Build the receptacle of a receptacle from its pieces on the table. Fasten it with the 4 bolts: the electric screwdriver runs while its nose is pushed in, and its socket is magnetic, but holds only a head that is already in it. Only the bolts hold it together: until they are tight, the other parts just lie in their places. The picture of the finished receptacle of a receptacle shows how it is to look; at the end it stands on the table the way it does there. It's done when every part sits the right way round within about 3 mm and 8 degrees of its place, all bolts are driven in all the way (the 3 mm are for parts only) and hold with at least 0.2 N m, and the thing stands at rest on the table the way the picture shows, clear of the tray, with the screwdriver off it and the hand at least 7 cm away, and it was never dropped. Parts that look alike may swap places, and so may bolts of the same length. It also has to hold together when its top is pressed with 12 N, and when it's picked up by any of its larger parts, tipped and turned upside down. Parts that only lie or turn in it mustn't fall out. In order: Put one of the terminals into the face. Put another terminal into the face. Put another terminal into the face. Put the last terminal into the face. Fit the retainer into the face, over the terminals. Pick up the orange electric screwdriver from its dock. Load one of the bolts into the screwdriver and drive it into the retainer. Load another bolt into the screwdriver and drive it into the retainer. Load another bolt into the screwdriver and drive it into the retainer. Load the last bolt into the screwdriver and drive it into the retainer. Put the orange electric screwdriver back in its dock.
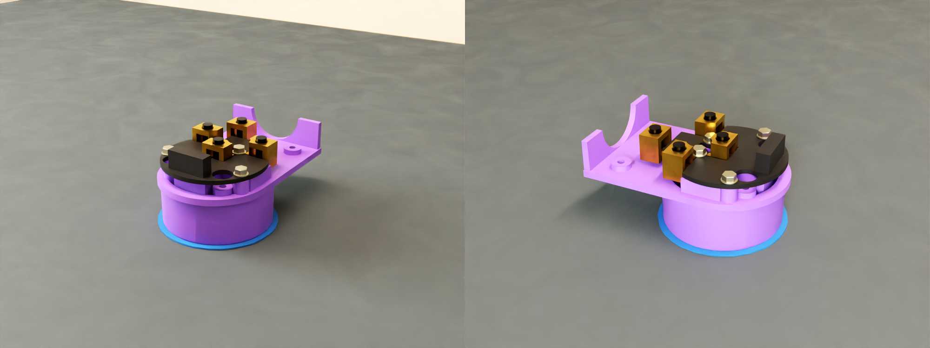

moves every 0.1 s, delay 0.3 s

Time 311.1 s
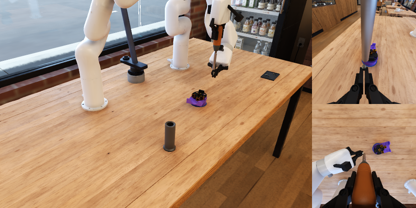C531 R569581544500600499431500428034e466530522 L572630547457545422412499548003e547518632

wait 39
L499499499
L499497499
L498493498
L498491498
L498493498
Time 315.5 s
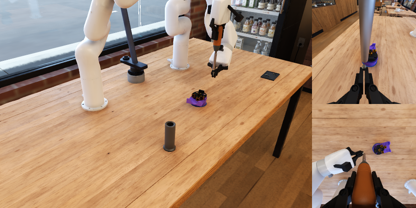C531 R569581544501600499431500428034e466530522 L572630547457545422412499548003e547518632

L499495500
L500496500
L501497500
L501498500
R500499500500500501500
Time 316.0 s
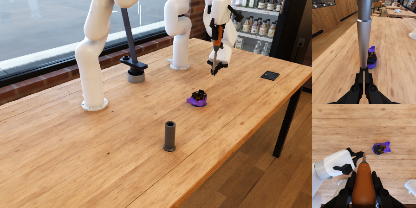C531 R569581544501600499431500428034e466530522 L571626546457545422412499548003e544518635

hold
hold
hold
hold
hold
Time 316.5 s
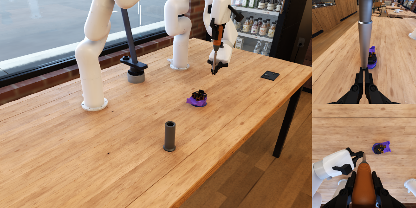C531 R569581544500600499431499428034e466530522 L571626546457545422412499548003e543518636

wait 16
L500499499
L499499499
L499498499
hold
L499499499499500500500
hold
L500499500
hold
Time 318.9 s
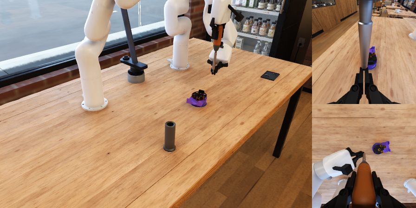C531 R569580544500600499431499428034e466530522 L571625546457545422412499548003e543518636

hold
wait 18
R500500500501495500500
R500501500501489500500
R500501500500495500500
R500501501500507500500
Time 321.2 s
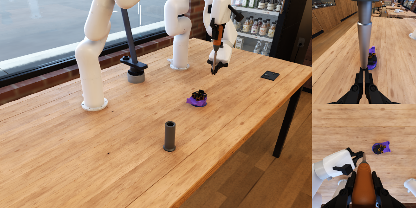C531 R569580544500600499431499428034e466530522 L571625546457545422412499548003e543518636

R500501500500515500500 L500499500
R501501500501518499500
R500501500500519499500 L500499500
R500501501500519500500
R500500500500519500500
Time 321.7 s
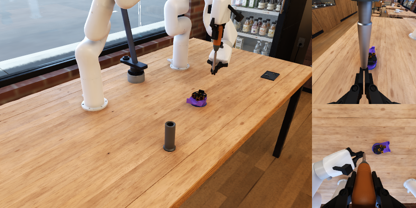C531 R569581544500600499429499430034e466530522 L571625546457545422412499548003e543518636

R501500500501519500500
R501500500501519500500
R501499501500519500500
R500498501500518499500
R500498501500518499500
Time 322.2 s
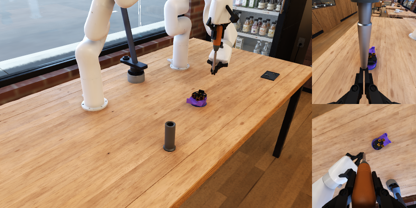C531 R569581544500600499409499458034e466530523 L571625546457544422412499548003e543518636

R501498500501513500500
hold
hold
hold
hold
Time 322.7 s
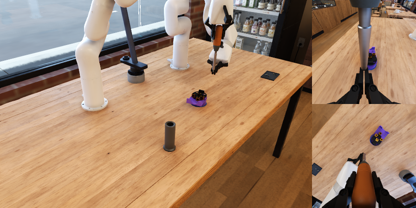C531 R570581544500600499401500489034e466530523 L571625546457544421412499548003e543518636

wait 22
L500501500501500500514
L500501500501500500507
hold
hold
hold
hold
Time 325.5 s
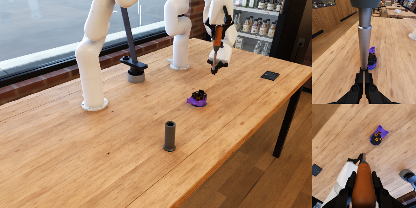C531 R570581544500600499401500489034e466530523 L571625546457545422412499548003e543518636

hold
hold
L501499501
L503497505
R498500498 L506495510
R495502494 L508494515
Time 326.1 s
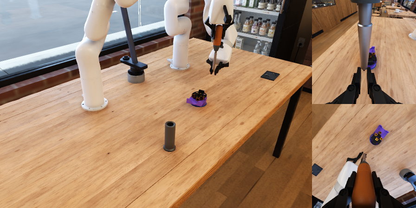C531 R570581544500600500401500489034e466530523 L571625546457545422412499548013e543518636

R491504487500499500500 L508494516
R486506480500498500500 L507495513
R481507475500497500500 L504497508
R478508472500497500500
R477509470500497500500
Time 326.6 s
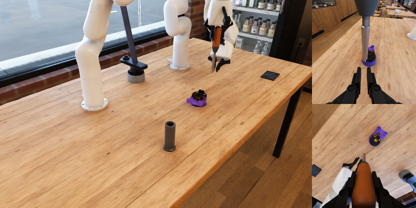C531 R568582541500600499401500488034e463528522 L574623552457545422412499548013e540517639

R477510470500497500500 L500500500
R479512474500497500500
R484515480
R490519489500499500500
R496521494
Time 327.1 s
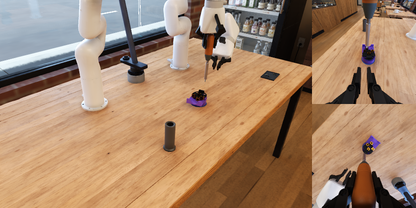C531 R557587527500600500401500483034e450522520 L575622554457545422412499548013e540517640

R500518498499500500500
R501513500
R500507501
hold
hold
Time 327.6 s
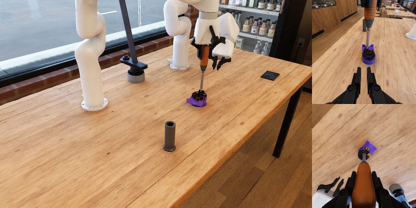C531 R552597521500600499402500481034e446521519 L575622554457545422412499548013e540517640

hold
R500499500
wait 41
R500500500
R501501502
R501503503
R500504503
R500504501
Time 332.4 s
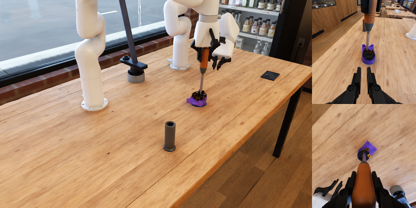C531 R552599521500600499402500481034e446521519 L575622554457545422412499548013e540517640

R500504500
R501504500
R500503500
R500502500
R500500500
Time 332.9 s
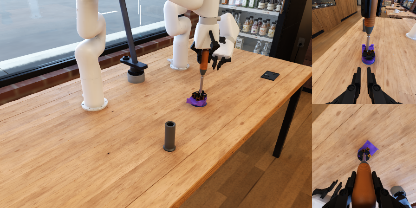C531 R552601522500600499402500481034e447521519 L575622554457545422412499548013e540517640

hold
hold
hold
hold
hold
hold
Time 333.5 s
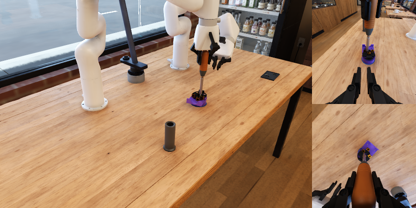C531 R552603522500600499402500481034e447521519 L575622554457545422412499548013e540517640

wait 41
R500500499
hold
R499501499
hold
R500500500
hold
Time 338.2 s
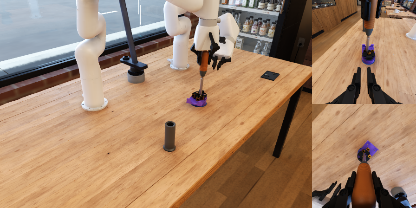C531 R552603522500600499402500481034e447521519 L575622554457545422412499548013e540517640

hold
R500500501
hold
hold
hold
hold
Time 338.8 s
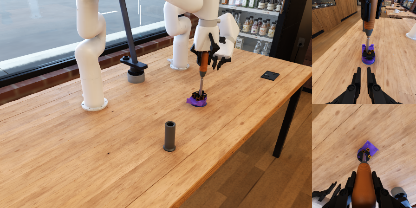C531 R552604522500600499402500481034e447521519 L575622554457545422412499548013e540517640

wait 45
R500500500
R500503500
R500505500
R500506500
R500507500
R499507500
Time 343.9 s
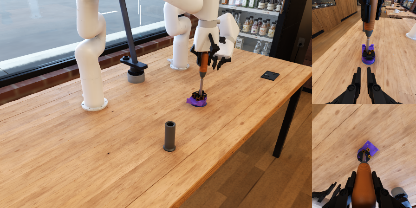C531 R552605522500600499402500481034e447521519 L575622554457545422412499548013e540517640

R499507500
hold
R499507500
hold
R499507500
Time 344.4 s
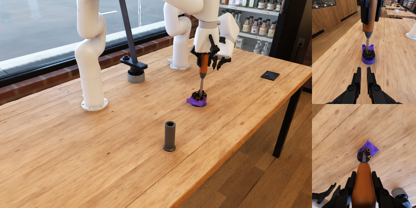C531 R553605522500600499402500481034e448521519 L575622554457545422412499548013e540517640

R499507500
hold
R498508500
hold
hold
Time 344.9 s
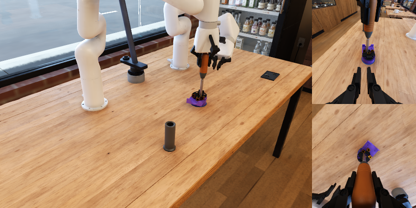C531 R553606522500600499402500481034e448521519 L575622554457545422412499548013e540517640

hold
R499507499
hold
hold
hold
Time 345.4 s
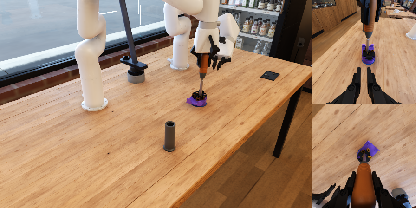C531 R553606522500600499402500481034e448521519 L575622554457545422412499548013e540517640

hold
R499507500
hold
R499507500
hold
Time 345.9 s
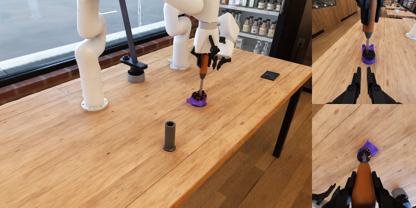C531 R553606522500600499402500481034e448521519 L575622554457545422412499548013e540517640

R499507500
hold
R499507500
hold
R499507500
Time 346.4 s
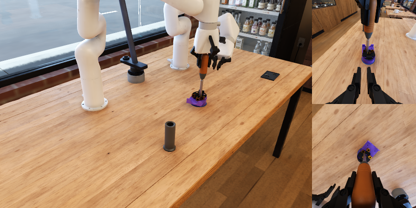C531 R553607522500600499402500481034e448521519 L575622554457545422412499548013e540517640

hold
R499507500
hold
R499507500
hold
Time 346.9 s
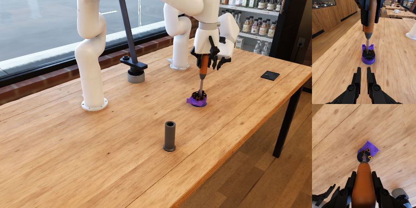C531 R553607522500600499402500481034e448521519 L575622554457545422412499548013e540517640

hold
hold
hold
hold
hold
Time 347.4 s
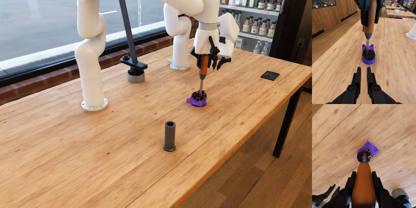C531 R553607522500600499402500481034e448521519 L575622554457545422412499548013e540517640

hold
hold
hold
R499507500
hold
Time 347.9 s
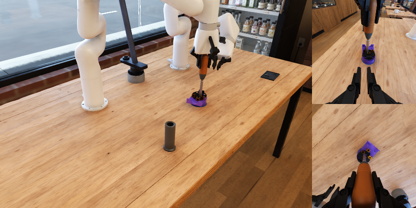C531 R552607522500600499402500481035e448521519 L575622554457545422412499548013e540517640

hold
hold
R499507500
hold
hold
hold
hold
R499508500
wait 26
R499507500 L501500500
R499506500 L504501501502498502500
R499504500 L508502503505495506497
R499500501 L514503507510490511500
R500496501 L519504510514486514500
R500491501 L524504512516483517500
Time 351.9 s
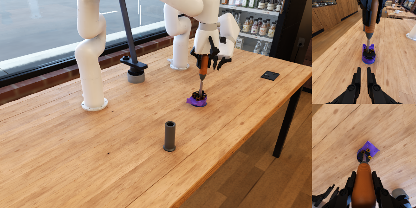C531 R552607522500600499402500481035e448521519 L576622554457545422411496546013e540517640

R500485501 L526505513517482519500
R500475501 L527504513517481519500
R500472500 L527504513516480519500
R499477500 L527504514516479518500
R500484500 L525506514516479518500
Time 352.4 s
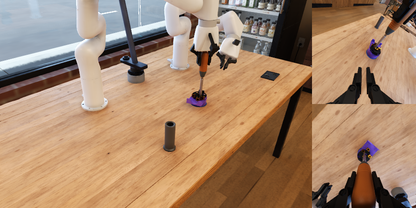C531 R552603522501600499402500481035e447521519 L587625560464554424409461515010e541517640

R500493500 L527505514515478517500
L526506515514477518500
L526504514513477517500
L526504515513476517500
L527503514513476516500
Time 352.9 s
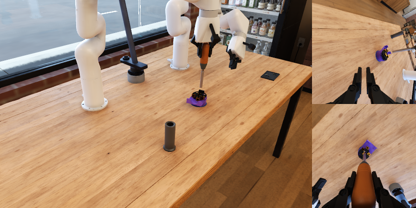C531 R552594522500600499402500481035e446521519 L602627567473565429431435467010e543518639

L527504515513474516500
L526504513511475515500
L526505514510474515500
L526506515510473515500
L526506515510473515500
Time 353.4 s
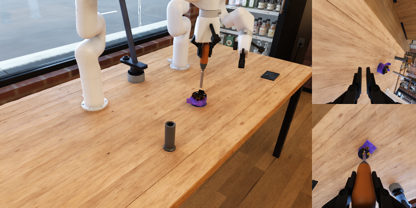C531 R552595522500600499402500481035e446521519 L616629575483574435476432430010e547518637

L527505514509473514500
L526504513508473513500
L527505514508471513500
L527505514507471512500
L526506514506471512500
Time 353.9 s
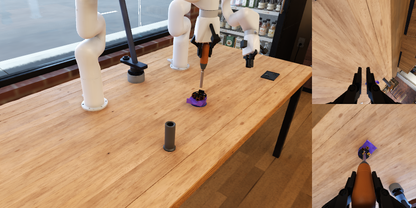C531 R552595522500600499402500481035e446521519 L630632583492581442531446421010e552519635

L527505514506471511500
L527506514506470511500
L527506514505469510500
L526505513504470510500
L525505512503470509500
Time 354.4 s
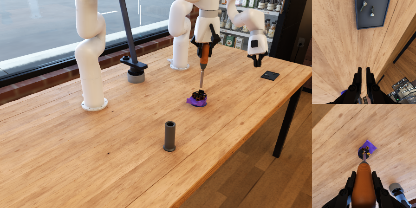C531 R552595522500600499402500481035e446521519 L644635590502587450577467446010e558520632

L527504513503469508500
L526505513502469508500
L527504513501469507500
L525505514501469507500
L525505513500469506500
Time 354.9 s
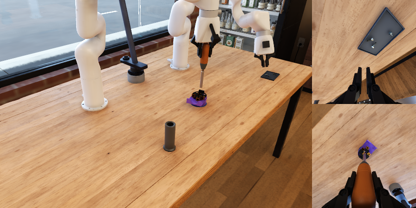C531 R552595522500600499402500481035e446521519 L658638597512591460599485496010e565523629

L526504512500469505500
L525505513500470504500
L523503511499474503500
L516503509499481502500
L510501506500488501500
